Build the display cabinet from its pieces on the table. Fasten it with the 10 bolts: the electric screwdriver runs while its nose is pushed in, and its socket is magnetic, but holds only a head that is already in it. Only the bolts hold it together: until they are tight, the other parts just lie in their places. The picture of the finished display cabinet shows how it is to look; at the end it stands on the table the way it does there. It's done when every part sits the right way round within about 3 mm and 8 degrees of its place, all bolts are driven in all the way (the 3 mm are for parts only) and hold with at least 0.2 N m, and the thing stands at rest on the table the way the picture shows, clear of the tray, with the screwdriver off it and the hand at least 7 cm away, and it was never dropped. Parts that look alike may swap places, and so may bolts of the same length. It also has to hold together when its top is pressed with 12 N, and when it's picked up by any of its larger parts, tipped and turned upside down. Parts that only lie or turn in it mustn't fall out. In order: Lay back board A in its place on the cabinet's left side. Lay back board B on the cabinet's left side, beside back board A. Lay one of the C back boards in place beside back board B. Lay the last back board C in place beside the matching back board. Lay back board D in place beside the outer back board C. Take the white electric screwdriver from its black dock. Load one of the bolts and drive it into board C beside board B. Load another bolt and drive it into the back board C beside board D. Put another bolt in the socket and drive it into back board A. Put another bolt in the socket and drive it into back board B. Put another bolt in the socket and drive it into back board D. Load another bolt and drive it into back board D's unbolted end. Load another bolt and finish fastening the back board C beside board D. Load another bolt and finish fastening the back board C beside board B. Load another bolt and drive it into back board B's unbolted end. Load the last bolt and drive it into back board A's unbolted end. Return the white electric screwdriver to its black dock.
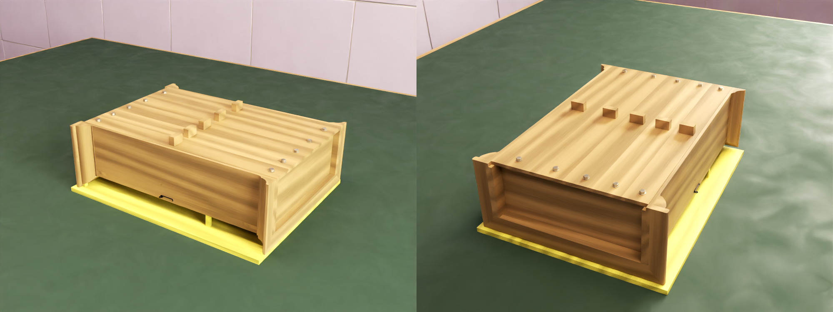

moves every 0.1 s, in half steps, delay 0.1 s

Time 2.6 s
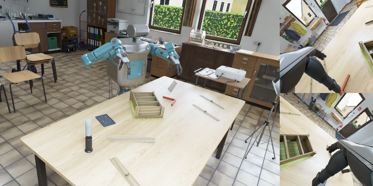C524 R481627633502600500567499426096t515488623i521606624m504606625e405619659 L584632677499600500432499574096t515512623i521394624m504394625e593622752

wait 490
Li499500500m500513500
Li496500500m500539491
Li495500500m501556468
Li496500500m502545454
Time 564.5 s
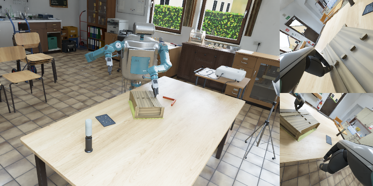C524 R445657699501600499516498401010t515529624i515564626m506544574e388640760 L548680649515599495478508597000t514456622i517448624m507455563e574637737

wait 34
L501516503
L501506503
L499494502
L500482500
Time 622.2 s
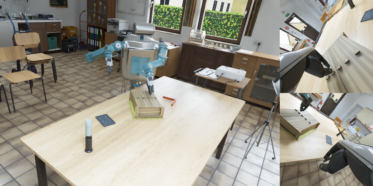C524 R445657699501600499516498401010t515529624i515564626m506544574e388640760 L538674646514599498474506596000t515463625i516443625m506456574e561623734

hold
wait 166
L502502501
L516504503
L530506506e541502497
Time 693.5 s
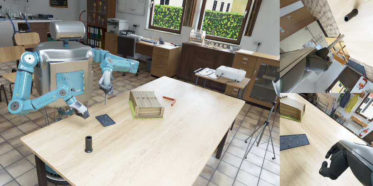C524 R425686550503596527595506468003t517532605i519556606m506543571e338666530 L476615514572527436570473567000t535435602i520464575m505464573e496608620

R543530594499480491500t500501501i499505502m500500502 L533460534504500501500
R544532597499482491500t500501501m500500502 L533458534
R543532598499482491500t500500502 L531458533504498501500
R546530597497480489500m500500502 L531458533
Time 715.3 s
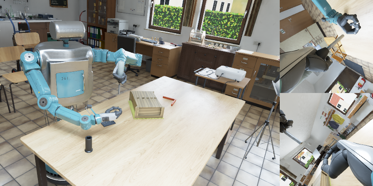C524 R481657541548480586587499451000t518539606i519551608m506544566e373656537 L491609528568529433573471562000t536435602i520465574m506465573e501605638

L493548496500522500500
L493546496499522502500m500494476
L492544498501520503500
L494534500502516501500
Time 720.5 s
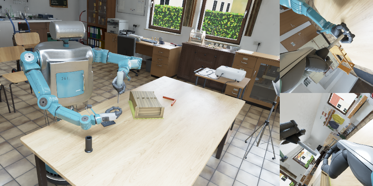C524 R481657541548480586587499451000t518539606i519551608m506544566e373656537 L489622527553528420584471546000t536434602i520465574m505465573e501612643

L502522501
L497518501
R498498499 L497512501
L500506500500498500500
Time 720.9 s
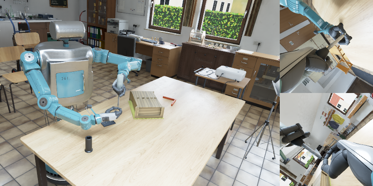C524 R481657541548480586587499451000t518539606i519551608m506544566e372656537 L489627527555529421583471547000t536434602i520465574m505465573e501614643

L502502501500496500500
L500500500502496501500
L500500500502496501500
L500500500
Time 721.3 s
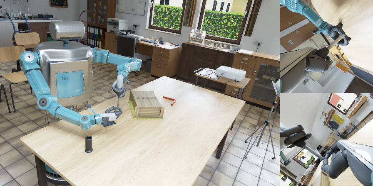C524 R481657541548480586587499451000t518539606i519551608m506544566e372656537 L489628527557529423582471550000t536434602i520465574m506465573e501614643

L499502502500498500500
L499500502500496500500
L501502503
R500498500 L501500503502498501500
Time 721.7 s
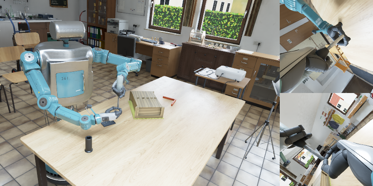C524 R481657541548480586587499451000t518539606i519551608m506544566e372656537 L490628527559528424581471552000t536434602i520465574m505465573e501615643

L499496502
L498488499
L498482499
L497476501
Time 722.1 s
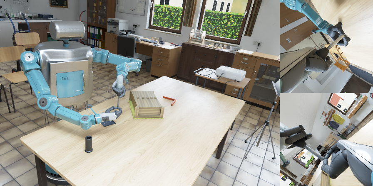C524 R481657541548480586587499451000t518539606i519551608m506544566e372656537 L490627527559528425580471552000t536434602i520465574m505465573e501614643

L497478501
Ri500498498 L499484502
R500502500 L499492502
L500496500
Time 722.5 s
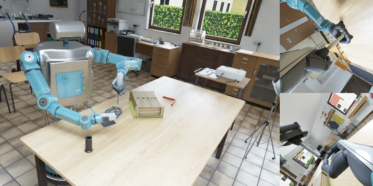C524 R481657541548480586587499451000t518540605i519550608m507544566e372656537 L489623527559528425580471552000t536434602i520465574m505465573e501613642

Rt500502500
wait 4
Lm500494477
hold
hold
hold
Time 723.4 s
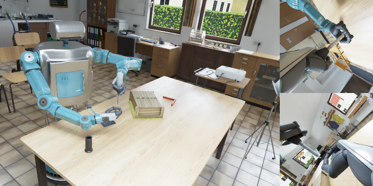C524 R481657541548480586587499451000t518540605i519551608m507544566e372656537 L489623527559528425580471552000t536434602i519465574m505465573e501613642

Li500492477
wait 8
Lm501494477
Li501492477
hold
hold
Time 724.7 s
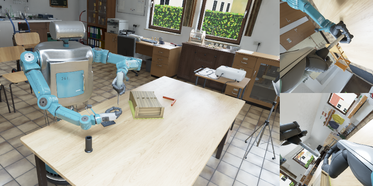C524 R481657541548480586587499451000t518540605i519551608m507544566e372656537 L490623527559528425580471552000t536434602i519465574m505465573e501613642

hold
hold
hold
hold
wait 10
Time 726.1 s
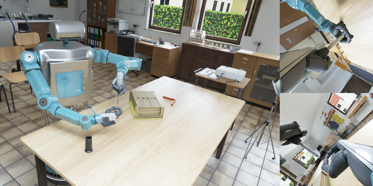C524 R481657541548480586587499451000t518540605i519551608m507544566e372656537 L490623527559528425580471552000t536434602i519465574m505465573e501613642

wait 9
Li502493477
hold
hold
hold
Lt498491495
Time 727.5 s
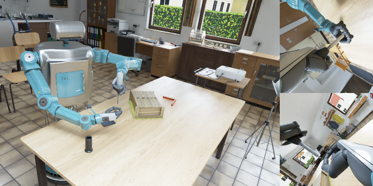C524 R481657541548480586587499451000t518540605i519551608m507544566e372656537 L490623527559528425580471552000t536434601i520465574m506465573e501613642

Li501492477
hold
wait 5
Li500492477
hold
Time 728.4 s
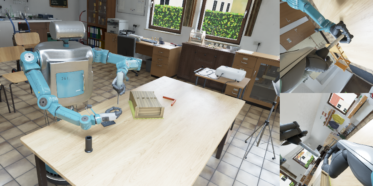C524 R481657541548480586587499451000t518540605i519551608m507544566e372656537 L490623527559528425580471552000t537435602i520465574m506465573e501613642

hold
hold
Lt497491494
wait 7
R493498489 L507502511502494501500
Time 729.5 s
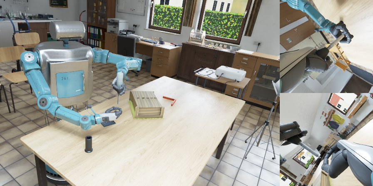C524 R481657541548480586587499451000t518540605i519551608m507544566e372656537 L490623527559528425580471552000t536435602i519465574m505465573e501613642

R482498471 L518508527504484501500t497492494
R462496454495502503500e461502464 L533514547506476500500i501492477
R438496446485504508500 L546520564506468500500
R421494447475506513500 L553520570508462501500
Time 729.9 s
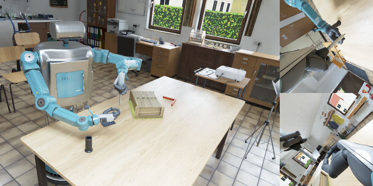C524 R475657534549484586587499450000t518540605i519551608m507544566e364657530 L496626535569530434573469561000t536434601i519465574m505465573e501614649

R413494452468508519500 L555522571508460501500t498492496
R408494459465508522500e380468423 L557522571508460501500
R407494463463510522500 L555522571510460501500t498493496
R408490466463510522500 L555520571510460503500
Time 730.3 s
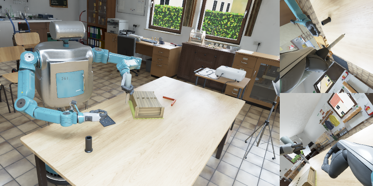C524 R456657524555512583583499445000t518540605i519551608m507544566e338651515 L508631552585533458552465578000t536435602i519465574m505465573e500614658

R408486467465508524500e398410439 L555518571508460502500
R408488467466508527500 L555520571508460502500
R408492466466508527500 L555522569509460505500e496492524
R408496467466508527500 L557524569509460505500
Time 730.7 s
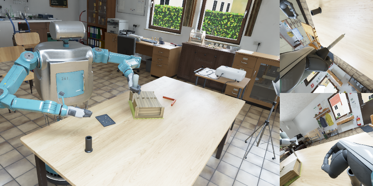C524 R436656516556543571579499439000t518540605i519551608m507544566e317631505 L521636568592535486528461588000t536435602i519465574m505465573e499613664

R405496469465510529500 L559522570507460504500
R408496467465510529500 L557524569507460504500
R409496468467510529500 L556524567506460506500
R411498469469508530500 L556524567506460506500
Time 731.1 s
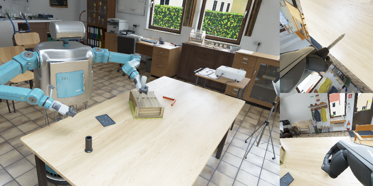C524 R415656509549570552574498433000t518540605i519551608m507544566e300619506 L534641584591538516503457590000t536435602i519465574m505465573e498613668

R411498469469508532500 L555522569504462506500
R409498468469510532500 L555522571504462506500
R410498466469510532500 L558522572504460508500
R412498467470510532500 L560522572504460508500
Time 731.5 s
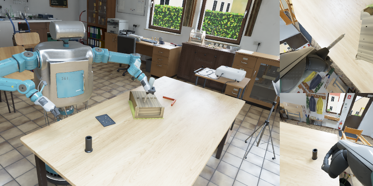C524 R395657501534589530569498428000t518540605i519551608m507544566e289611512 L546647601581540543478453585000t536435602i519465574m505465573e497613671

R414498466472508535500 L563520571504462508500
R420498467472508533500 L557524565502466507500e500496500
R431498473476508528500 L544532550503474505500i502492477
R446498478482506522500 L527534532501484503500
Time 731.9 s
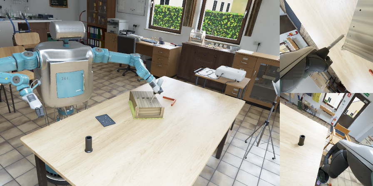C524 R376657493512599508564498423000t518540605i519551608m507544566e282607517 L558652617564542564458449575000t536435602i519465574m505465573e497613671

R463502484488504517500 L511532512499492502500
R478502491492502510500 L502522501
hold
hold
